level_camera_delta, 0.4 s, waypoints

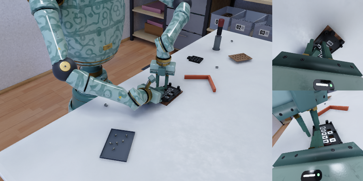R 117 652 989, 61 27 75, 78 0 -63, 0. L 121 651 1021, 0 100 0, 98 0 -22, 28. Base. Camera 1446, 0 55 83, 100 0 0

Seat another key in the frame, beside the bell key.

R500501500 L500502500500500500500 B500500500
